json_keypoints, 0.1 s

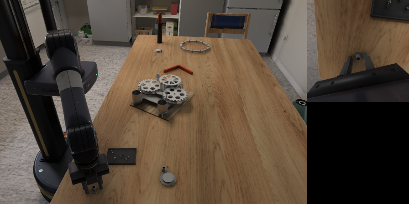R 378 -573 778, -1 0 -100, 86 50 0, 34. Base. Camera 622 -996 1439, -9 81 -57, 99 12 1
{"arm": {"points": [378.5, -573.3, 897.7, 354.2, -586.3, 777.9, 400.8, -559.3, 777.6]}, "base": [0.0, 0.0, 0.000]}

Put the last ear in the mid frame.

{"arm": {"points": [377.7, -573.1, 897.8, 368.2, -577.7, 777.8, 385.5, -567.7, 777.7]}}
